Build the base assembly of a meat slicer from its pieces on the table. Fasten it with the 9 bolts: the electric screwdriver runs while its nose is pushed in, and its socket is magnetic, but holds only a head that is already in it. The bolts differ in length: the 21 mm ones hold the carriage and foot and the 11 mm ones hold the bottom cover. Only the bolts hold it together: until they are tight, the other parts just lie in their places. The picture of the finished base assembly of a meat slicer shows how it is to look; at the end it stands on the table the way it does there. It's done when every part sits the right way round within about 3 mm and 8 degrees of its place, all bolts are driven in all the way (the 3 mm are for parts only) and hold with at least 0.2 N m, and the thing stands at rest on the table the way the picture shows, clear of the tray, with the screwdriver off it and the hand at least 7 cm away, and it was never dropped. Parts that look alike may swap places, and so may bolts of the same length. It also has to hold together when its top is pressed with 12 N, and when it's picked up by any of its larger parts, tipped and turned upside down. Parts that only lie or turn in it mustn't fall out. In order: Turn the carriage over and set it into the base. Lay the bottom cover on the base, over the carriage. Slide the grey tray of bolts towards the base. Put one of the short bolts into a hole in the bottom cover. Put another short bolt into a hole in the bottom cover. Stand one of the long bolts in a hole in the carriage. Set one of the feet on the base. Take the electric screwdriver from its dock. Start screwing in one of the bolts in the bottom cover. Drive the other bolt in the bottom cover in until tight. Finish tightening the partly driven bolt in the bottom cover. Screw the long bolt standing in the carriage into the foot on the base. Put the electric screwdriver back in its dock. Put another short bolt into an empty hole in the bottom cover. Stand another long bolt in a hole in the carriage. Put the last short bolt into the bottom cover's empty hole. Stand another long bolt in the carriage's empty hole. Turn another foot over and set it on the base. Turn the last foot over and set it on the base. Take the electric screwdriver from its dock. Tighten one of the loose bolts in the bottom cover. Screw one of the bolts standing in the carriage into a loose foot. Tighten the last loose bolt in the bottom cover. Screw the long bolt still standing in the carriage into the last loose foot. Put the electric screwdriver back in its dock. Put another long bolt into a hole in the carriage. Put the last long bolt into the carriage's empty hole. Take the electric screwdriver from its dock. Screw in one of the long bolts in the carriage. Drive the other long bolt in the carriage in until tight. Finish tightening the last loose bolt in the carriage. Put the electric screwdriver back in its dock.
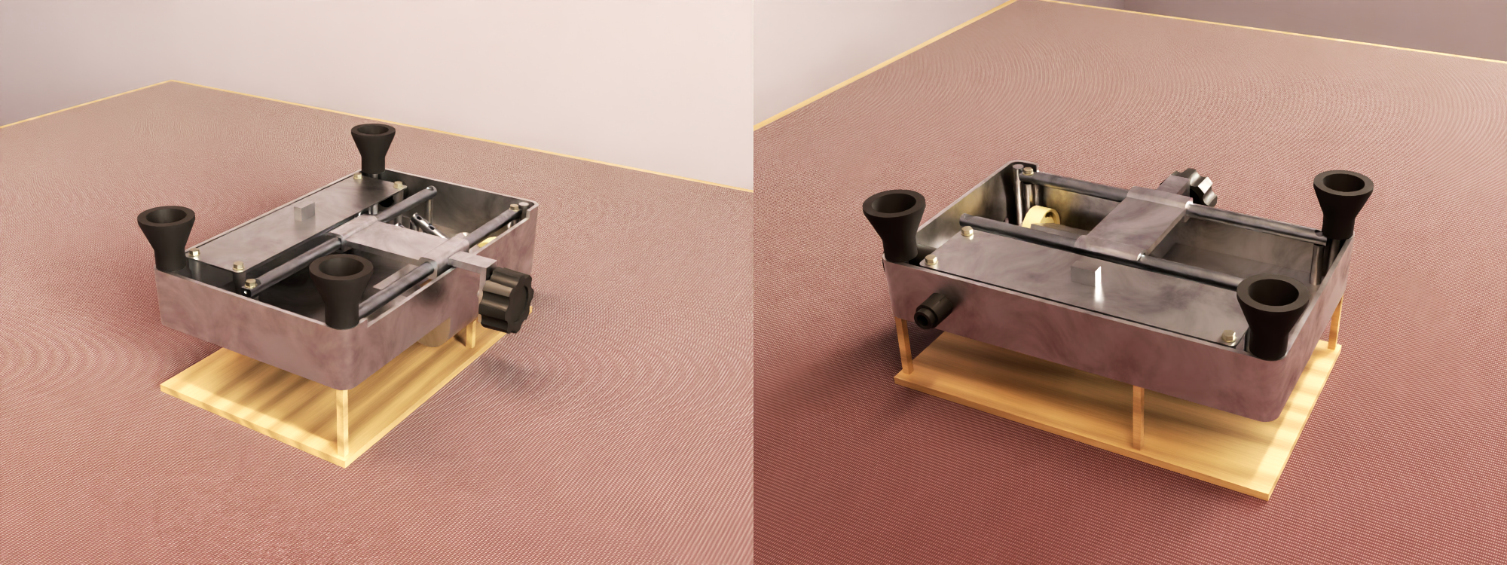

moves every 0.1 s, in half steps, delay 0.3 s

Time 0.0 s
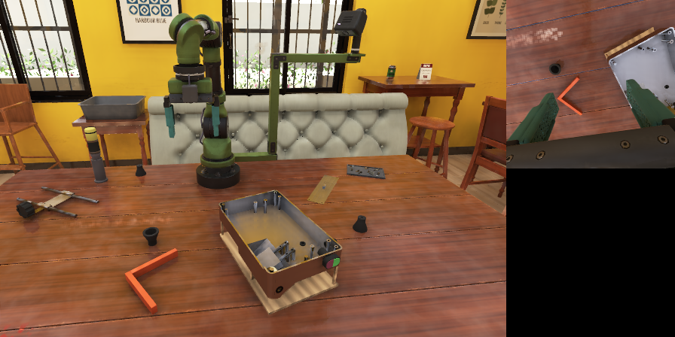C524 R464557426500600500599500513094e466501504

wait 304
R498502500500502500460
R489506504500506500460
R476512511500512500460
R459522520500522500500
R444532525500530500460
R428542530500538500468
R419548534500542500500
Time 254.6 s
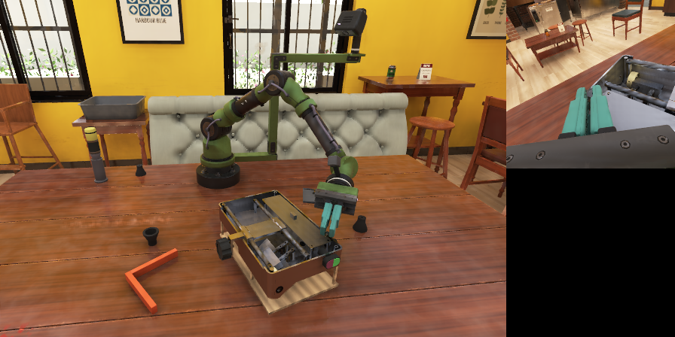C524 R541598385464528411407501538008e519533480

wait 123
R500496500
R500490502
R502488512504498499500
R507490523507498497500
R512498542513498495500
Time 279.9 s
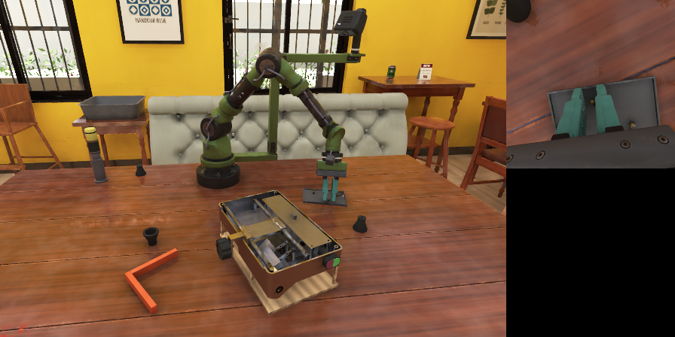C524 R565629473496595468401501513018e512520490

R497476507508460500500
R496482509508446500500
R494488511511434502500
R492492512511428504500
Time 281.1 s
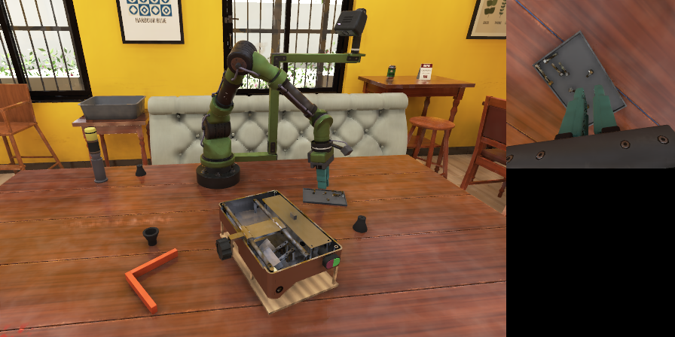C524 R560619479511599494455500411013e492516477

R487494509500440510500
R489496506500454508500
R493496503499470506500
R496498503498484502500
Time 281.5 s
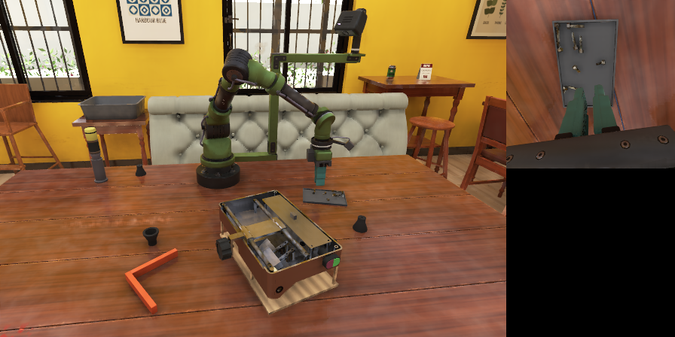C524 R557617482504600500507500400013e489521468

R500500502500494500500
hold
hold
hold
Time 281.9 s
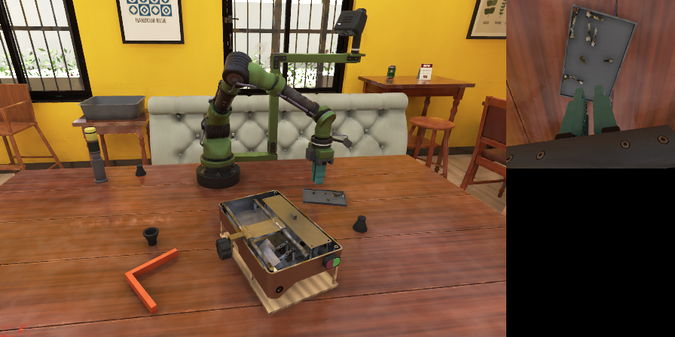C524 R556617483501600500528500404013e489523466

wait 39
R505506503500496498500
R511514506501490496500
R520522508503486493500
R527528511502482491500
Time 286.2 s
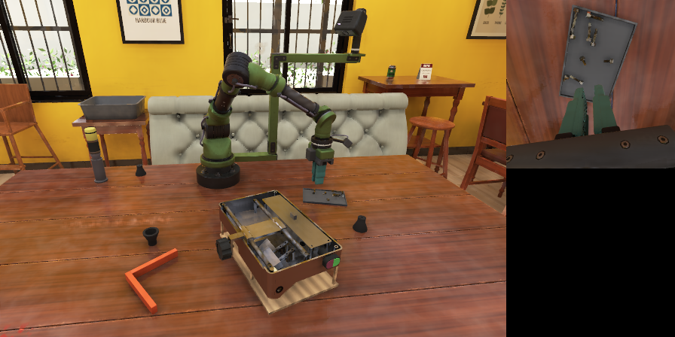C524 R556617483501600500528500404013e489523466

R529530513504478491500
R527530513504478491500
R521528512502484491500
R514526510503490493500
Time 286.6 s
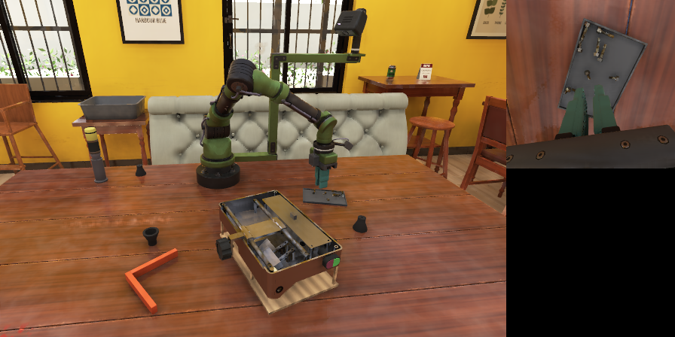C524 R561622485506600502539500408013e492527463

R509522504502494498500
R507516503
R507510505
R507506505
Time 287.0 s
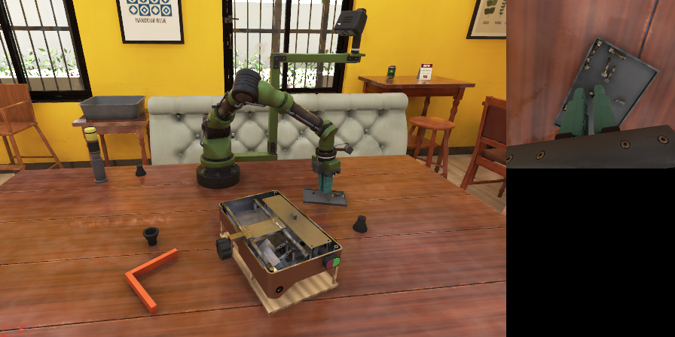C524 R565628487510599506549500413013e495533460

R507502503
R507500503
hold
hold
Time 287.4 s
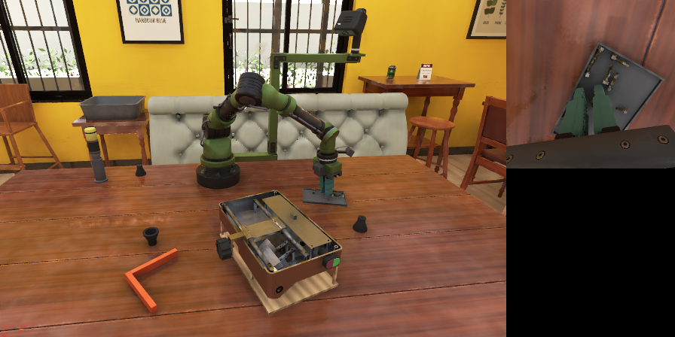C524 R567630488510599506550500413013e498535460

R500500500500500500487
hold
hold
R500502500
hold
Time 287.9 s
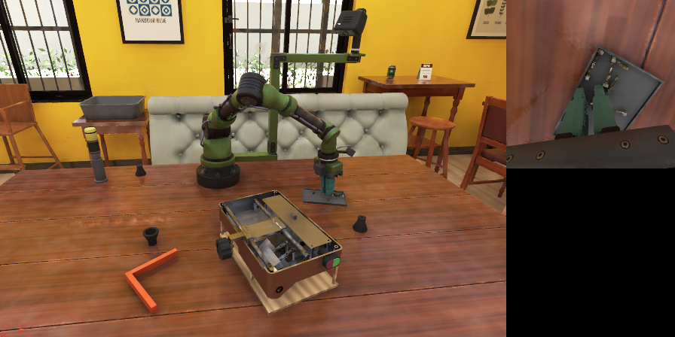C524 R567630488510599506550500413013e499535460

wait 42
R500502500502500500515
R500502500502500500505
R500502500500500500500
hold
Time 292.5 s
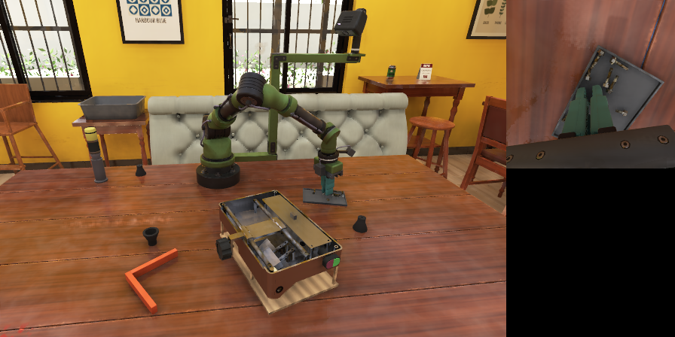C524 R567630488510599506550500413008e499535460

hold
hold
hold
hold
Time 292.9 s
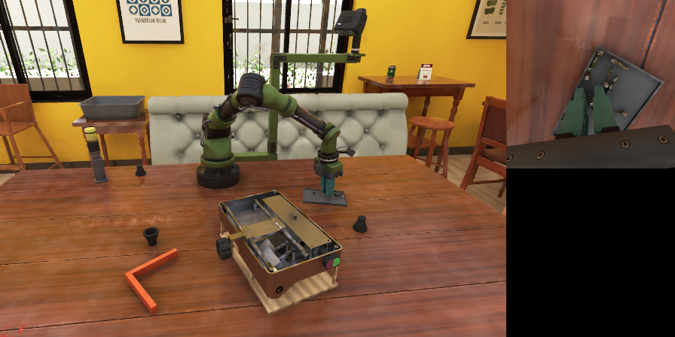C524 R567630488511599506550500413013e498535460

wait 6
R502500502
R504500501
R506500501
hold
hold
R502500498500500498487
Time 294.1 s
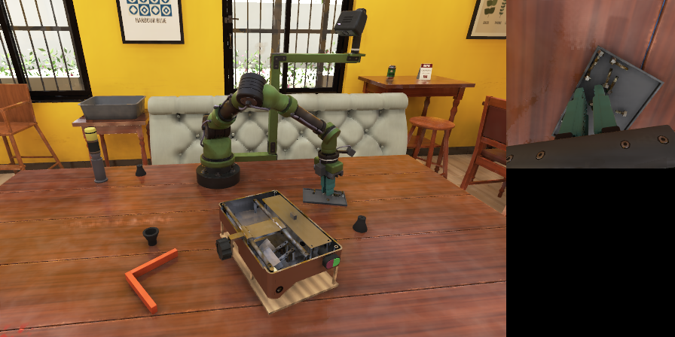C524 R568630488510599506550500413013e499535460

hold
hold
hold
hold
